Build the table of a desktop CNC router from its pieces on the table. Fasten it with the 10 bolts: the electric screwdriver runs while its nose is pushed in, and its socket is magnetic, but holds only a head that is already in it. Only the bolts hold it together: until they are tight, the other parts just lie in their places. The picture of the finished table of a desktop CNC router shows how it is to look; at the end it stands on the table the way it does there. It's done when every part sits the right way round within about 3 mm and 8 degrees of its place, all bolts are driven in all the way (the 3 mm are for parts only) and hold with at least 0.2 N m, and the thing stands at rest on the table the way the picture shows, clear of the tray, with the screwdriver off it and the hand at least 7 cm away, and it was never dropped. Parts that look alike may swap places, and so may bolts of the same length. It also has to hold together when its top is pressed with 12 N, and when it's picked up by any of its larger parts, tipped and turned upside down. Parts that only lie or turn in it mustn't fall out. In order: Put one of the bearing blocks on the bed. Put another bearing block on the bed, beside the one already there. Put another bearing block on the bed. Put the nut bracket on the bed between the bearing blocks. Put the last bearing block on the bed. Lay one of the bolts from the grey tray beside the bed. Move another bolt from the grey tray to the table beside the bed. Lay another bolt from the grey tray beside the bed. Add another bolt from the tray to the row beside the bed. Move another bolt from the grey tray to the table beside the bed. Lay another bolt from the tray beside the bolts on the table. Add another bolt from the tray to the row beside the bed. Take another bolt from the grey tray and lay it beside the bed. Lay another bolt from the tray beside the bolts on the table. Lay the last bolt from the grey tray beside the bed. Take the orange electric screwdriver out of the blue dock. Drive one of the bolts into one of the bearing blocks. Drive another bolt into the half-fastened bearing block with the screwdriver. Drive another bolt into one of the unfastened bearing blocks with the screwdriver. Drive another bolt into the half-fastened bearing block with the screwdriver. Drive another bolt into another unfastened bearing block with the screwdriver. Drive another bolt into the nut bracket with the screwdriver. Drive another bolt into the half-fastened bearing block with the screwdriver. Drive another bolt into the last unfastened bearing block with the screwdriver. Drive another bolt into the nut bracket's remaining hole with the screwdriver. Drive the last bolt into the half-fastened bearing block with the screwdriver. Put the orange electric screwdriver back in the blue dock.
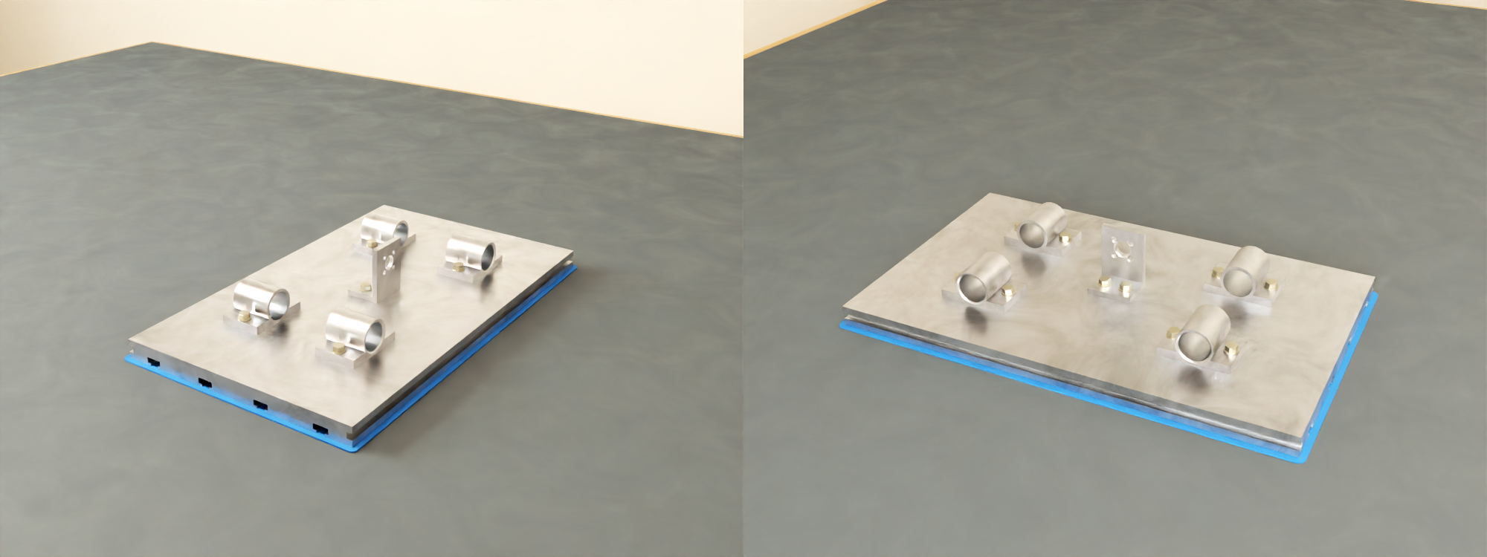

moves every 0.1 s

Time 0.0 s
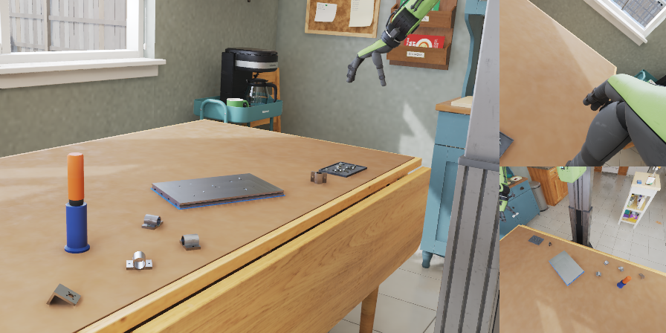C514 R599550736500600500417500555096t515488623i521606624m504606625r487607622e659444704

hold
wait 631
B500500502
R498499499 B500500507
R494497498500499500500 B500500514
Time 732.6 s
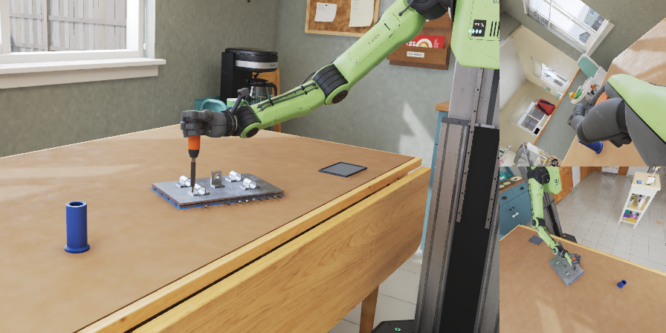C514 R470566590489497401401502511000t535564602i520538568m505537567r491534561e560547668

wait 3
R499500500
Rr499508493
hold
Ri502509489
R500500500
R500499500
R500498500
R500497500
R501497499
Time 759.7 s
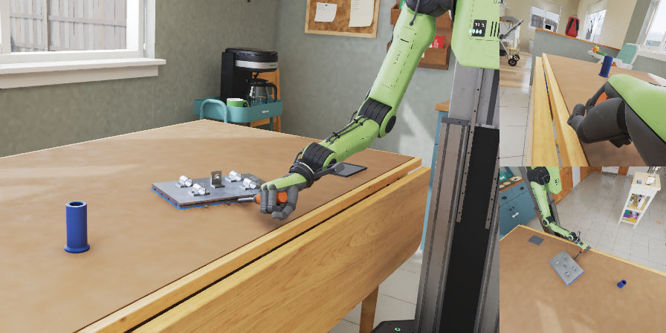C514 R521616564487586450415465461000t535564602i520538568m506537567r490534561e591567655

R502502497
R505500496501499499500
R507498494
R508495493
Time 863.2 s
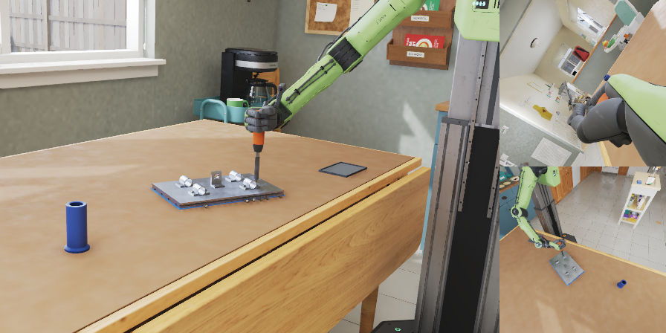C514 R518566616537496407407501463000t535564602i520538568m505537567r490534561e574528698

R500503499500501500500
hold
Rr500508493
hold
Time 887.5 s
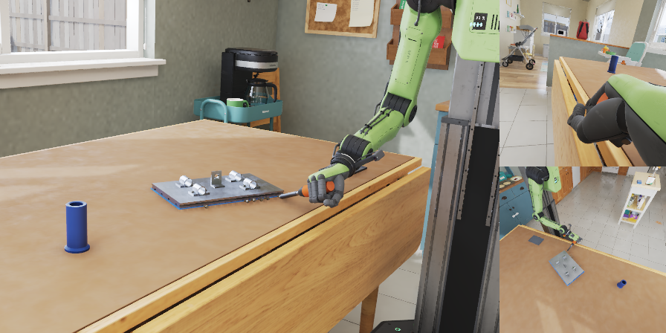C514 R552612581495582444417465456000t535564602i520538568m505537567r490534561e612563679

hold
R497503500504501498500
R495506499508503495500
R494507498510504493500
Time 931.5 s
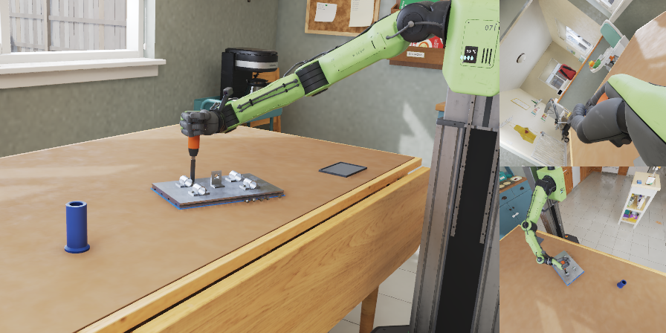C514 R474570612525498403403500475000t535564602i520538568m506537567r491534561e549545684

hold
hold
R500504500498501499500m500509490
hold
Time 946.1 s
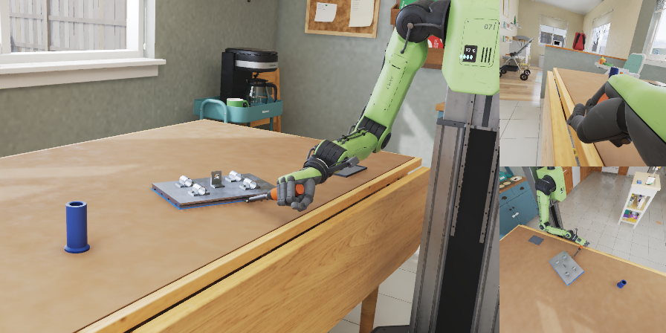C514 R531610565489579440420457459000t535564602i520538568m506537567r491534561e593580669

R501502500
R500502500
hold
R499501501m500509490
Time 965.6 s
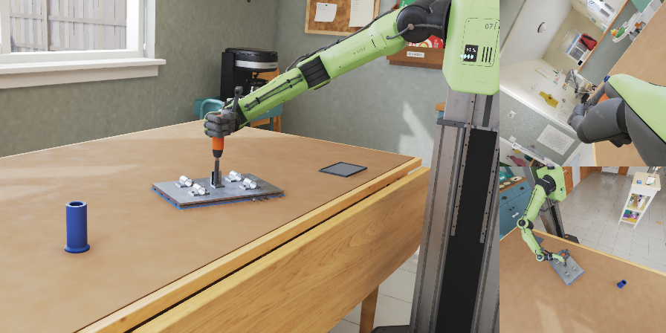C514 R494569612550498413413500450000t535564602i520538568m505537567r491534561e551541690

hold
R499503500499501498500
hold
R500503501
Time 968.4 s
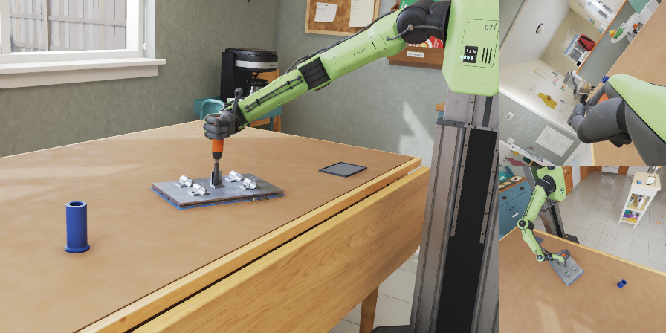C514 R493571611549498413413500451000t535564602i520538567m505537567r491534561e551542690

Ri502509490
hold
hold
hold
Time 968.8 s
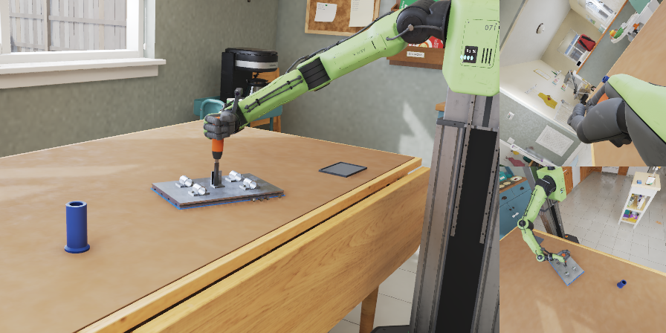C514 R494571612549498413413500451000t535564602i521538568m505537567r491534561e551542690

hold
hold
hold
hold
Ri501509489
hold
hold
hold
hold
hold
hold
Ri501509489
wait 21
Ri500509489
hold
hold
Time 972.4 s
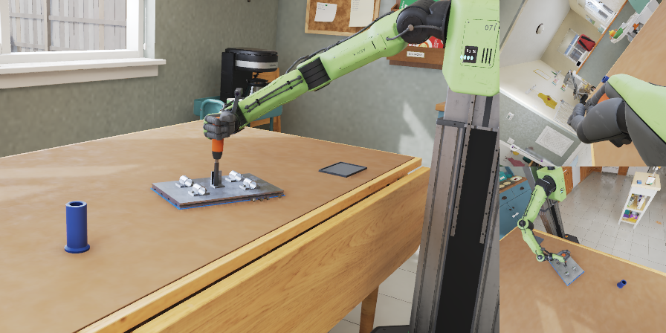C514 R493571612549498413413500451000t535564602i520538568m505537567r491534561e551542690

hold
hold
Ri501508489
hold
R500503501
Ri502508489
hold
R500503500r499508494
hold
hold
hold
hold
hold
hold
hold
hold
Ri501509489
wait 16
Ri500508489
hold
hold
hold
Ri501508489
hold
R500501501
R500499501
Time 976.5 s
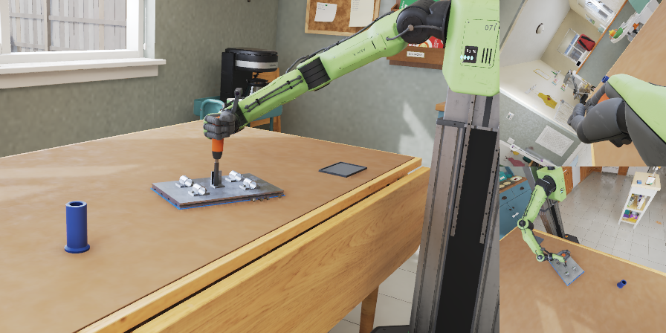C514 R493570612549498413413501451000t535564602i520538568m505537567r490534561e551542690

R500497502499499498500
R500496502499498499500
R500494501498497499500i502508489
R501491500499497499500
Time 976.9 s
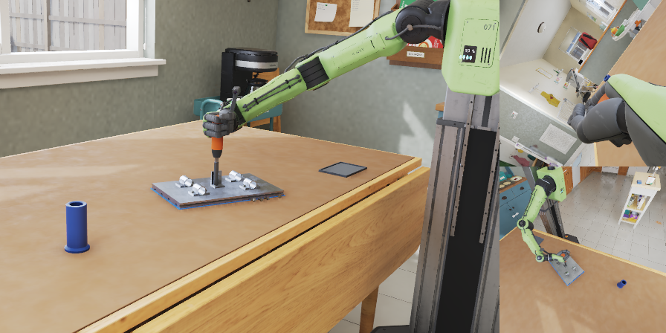C514 R493569612551496414414501449000t535564602i520538568m505537567r490535561e550541690

R502488500500496500500r500508493
R503488499501496500500
R503487498501496500500
R503486498500495500500
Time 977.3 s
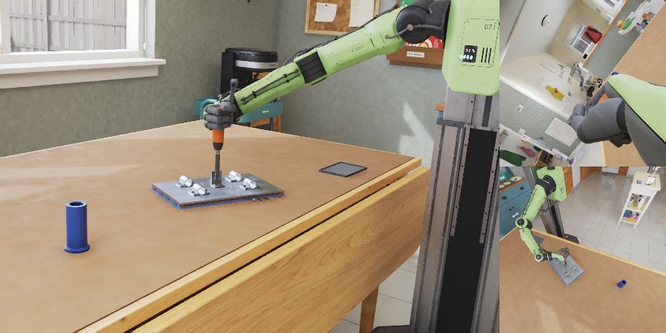C514 R495563612556496418418502443000t535564602i520538568m505537567r491534561e549537690

R504485498500495500500
R504485497500495500500
R503490498
hold
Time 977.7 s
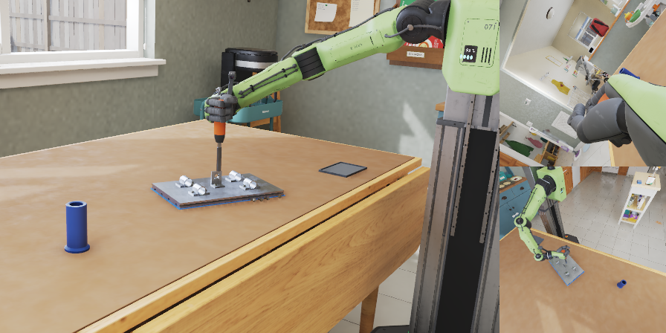C514 R496559611561495421421502439000t535564602i520538568m505537567r491534561e547534690

R501499500501500501500
Ri501508489
hold
hold
R500494500
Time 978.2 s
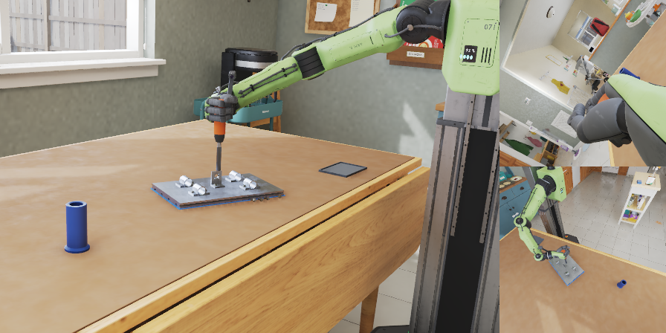C514 R496559611561496421421502439000t535564602i520538568m505537567r491534561e547534691

R500486500
R501479500e500480500
R502476500e500478500
R501478500e500479500
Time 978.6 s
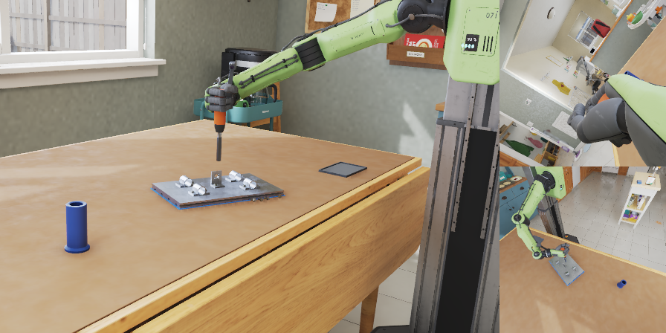C514 R496551611561496421421502439000t535564602i520538568m505537567r491534561e547526691

R501483500
hold
hold
hold
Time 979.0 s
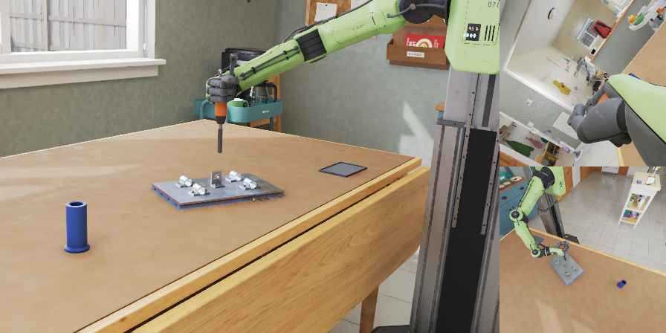C514 R496547612561496421421502439000t535564602i520538568m505537567r491534561e547522691

Rr499508494
hold
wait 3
R500500498
R502505494499501503500
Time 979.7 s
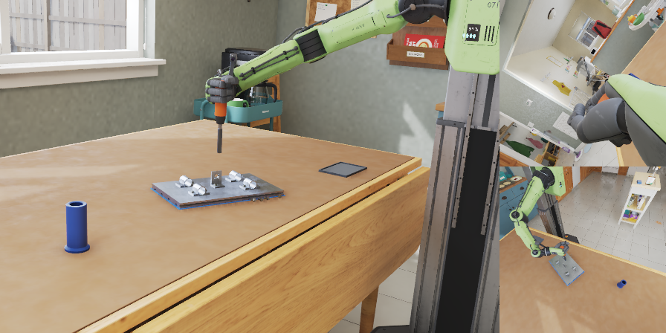C514 R496547611561496421421502439000t535564602i520538568m505537567r490534561e547522691

R504511490498503506500
R505514485498506508500
R506515482499507509500
R508517478500508511500
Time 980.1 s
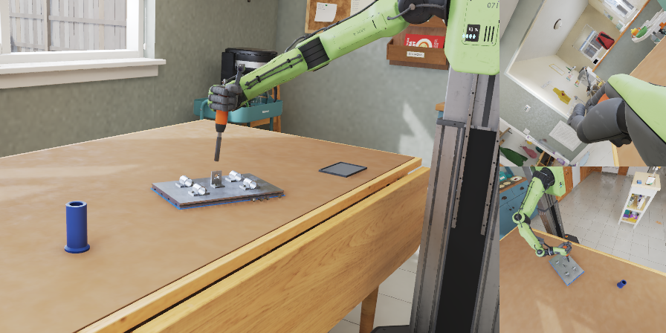C514 R498553605555499417417491445000t535564602i520538568m505537567r490534561e550528690

R507518474500509512500
R505515471501510513500r499507493
R504513469502511514500
R503511468504511514500
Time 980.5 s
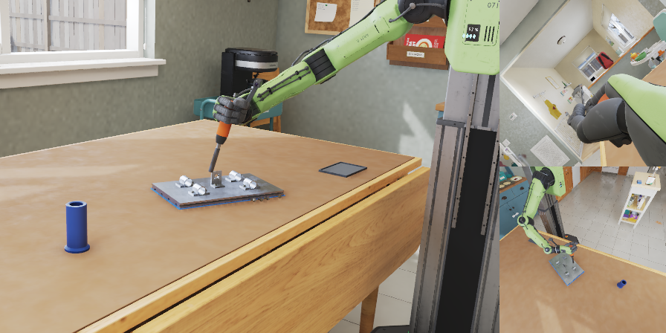C514 R500559595544507410413477456000t535564602i520538568m505537567r490534561e555537687

R502509469505511514500
R501506471506511513500
R500505472507511513500
R500504474508511512500
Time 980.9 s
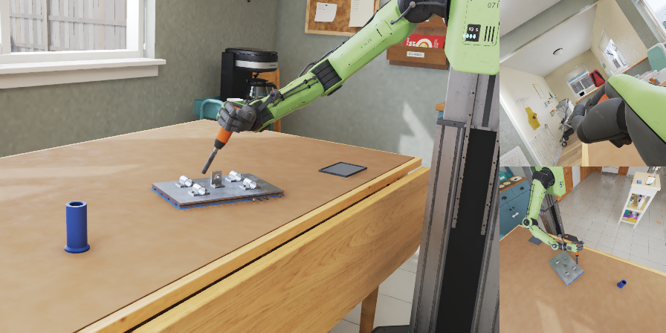C514 R501564581523521405413460470000t535564602i520538568m505537567r490534561e559545682

R500504475510511512500r500508494
R500505478511510511500i500509489
R501505480512510510500
R503508483513509509500
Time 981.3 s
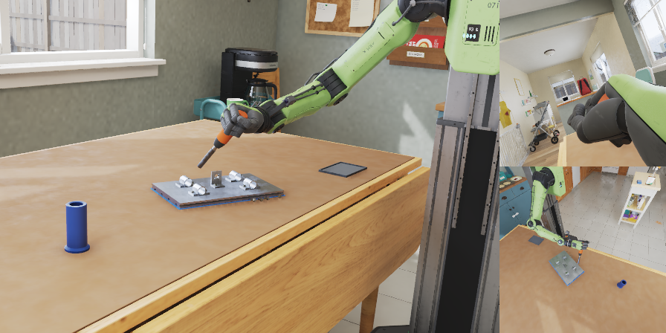C514 R500567571504537407417450477000t535564602i519538568m505537567r491534561e562551677

R506511485514509508500
R509515487515508506500i501508489
R513519489516507505500
R518526491517506503500i502508489
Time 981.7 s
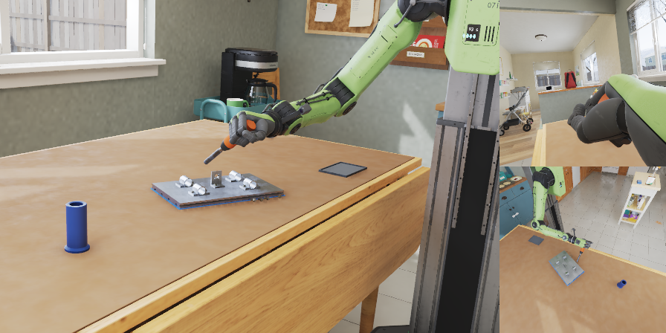C514 R503574565488555417419446476000t535564602i519538568m505537567r491534561e568557672

R523531493518505501500
R527534496517503499500
R530536498516502498500
R531535500514501497500
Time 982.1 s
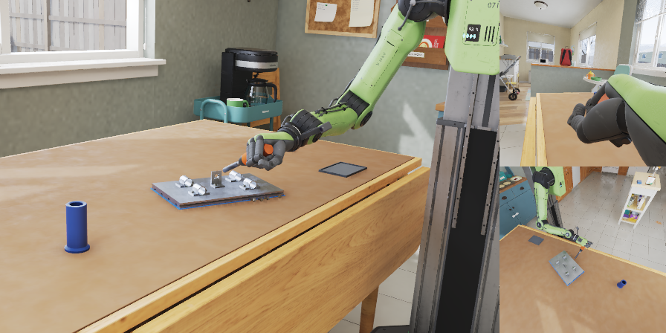C514 R513590564484573434418453468000t535564602i520538568m505537567r491534561e579564667

R531532500511500496500
R530529500509499496500
R529526501508499496500
R526521501507499496500
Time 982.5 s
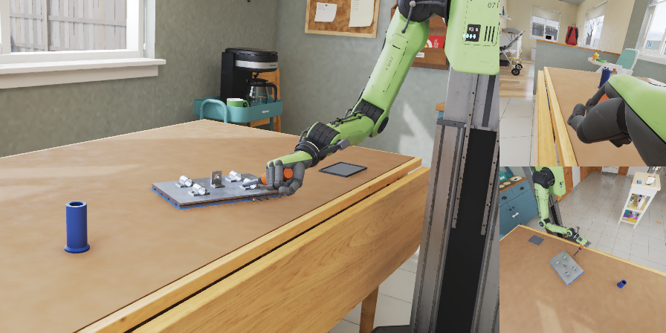C514 R524601565489582443416462462000t535564602i520538568m505537567r491534561e590569664

R523517501505499497500
R520514501504499497500
R516511501504499498500
R509506500
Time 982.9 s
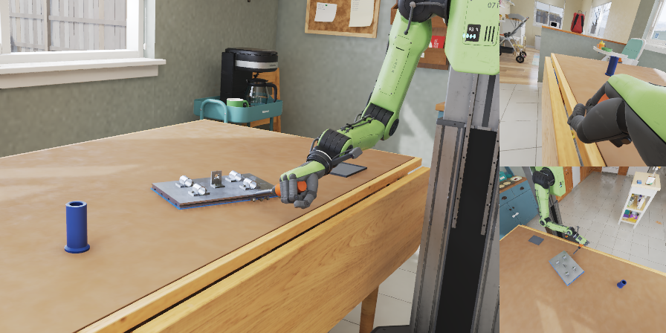C514 R533609566493586449415469458000t535564602i520538568m505537567r491534561e597570663

hold
hold
R500499500501500500500
hold
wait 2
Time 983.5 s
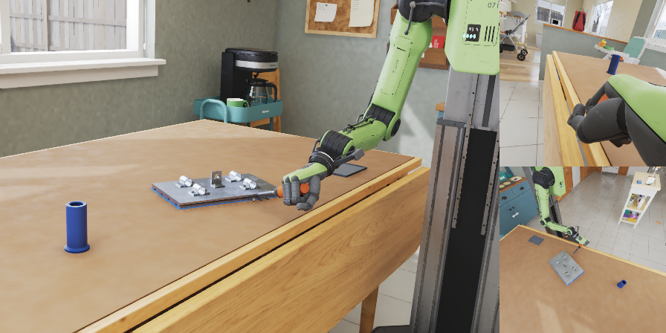C514 R535610566494587450415470457000t535564602i520538568m505537567r490534561e597570663

Rr499508493
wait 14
R501499503498499502500
R504498508493496506500
R506498511491495508500
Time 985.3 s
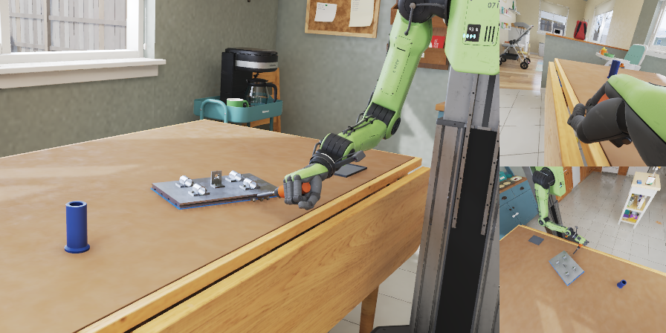C514 R536610567492584446417464457000t535564602i520538568m505537567r490534561e598570666

R505500510492496507500i501509489
R503502505495497504500
R501503502
R500503500
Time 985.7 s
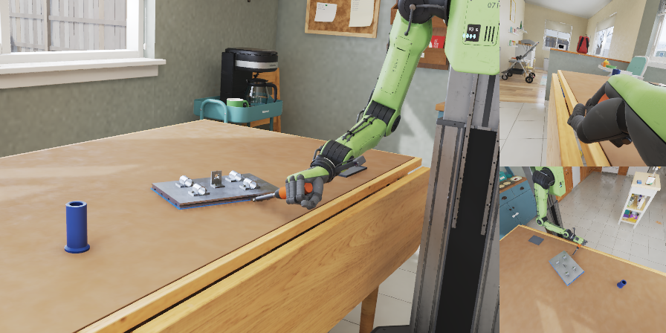C514 R537611569490578438421456457000t535564602i520538568m505537567r490534561e599569671

R500503500
R499502500
R499502501
R498502502
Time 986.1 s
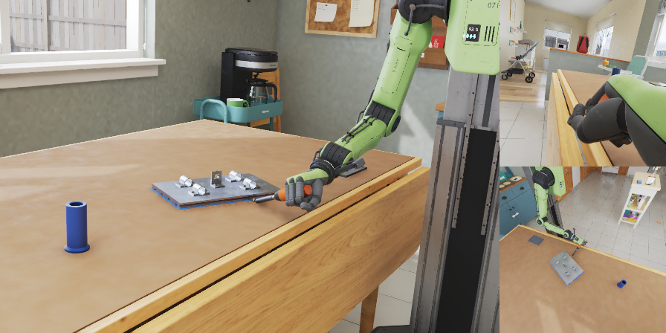C514 R537612570490578438422456457000t535564602i520538568m505537567r490534561e599569670

Rm501509491
R499501502
R499501502
R499501502500500500500m500509490
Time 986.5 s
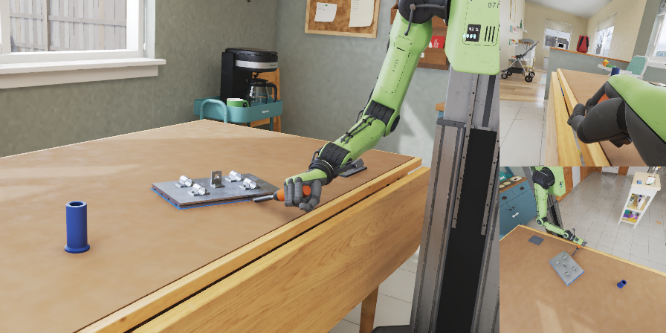C514 R536612570490578439422456456000t535564602i520538568m506537567r490534561e598569671

R500500501
hold
hold
Rr500508494
hold
hold
Rr499508494
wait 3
Ri501508489
R501500503
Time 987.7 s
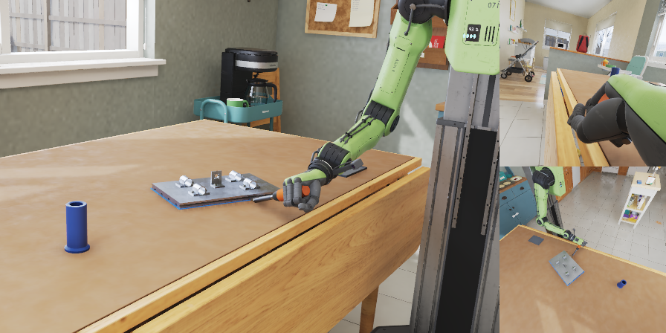C514 R536612570489579439422456456000t535564602i520538568m506537567r491534561e598569670

R499500506
R499500506
hold
R499503501503502498500
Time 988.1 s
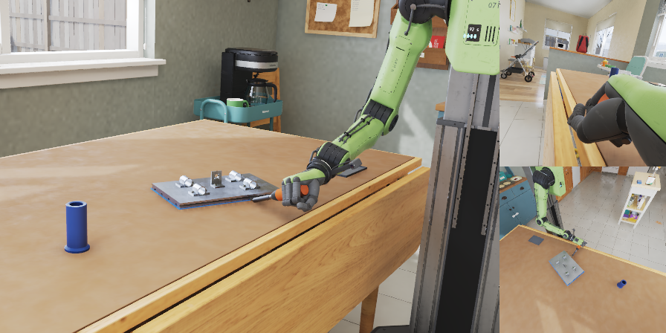C514 R535612571489578439422455456000t535564602i520538568m506537567r491534561e597568671

R496506499507504495500
R494509497510505493500m499509490
R494510497511505493500
R497507498508504495500
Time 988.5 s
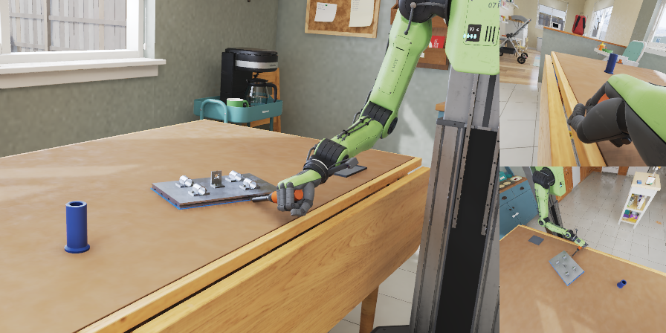C514 R532616569492587451416468457000t535564602i520538568m505537567r491534561e595570665

hold
R506500504497499501500m500509489
R510495507492496504500
R512493509489495506500
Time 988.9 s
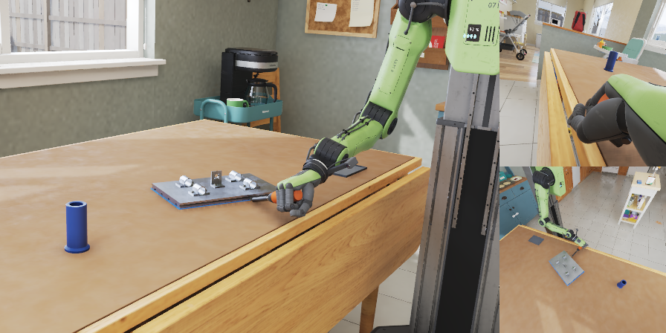C514 R532615570492586449417466456000t535564602i520538568m505537567r491535561e596569666

R511492509488494507500
R509495509491495506500
R507498507494497503500
R505500505497498501500
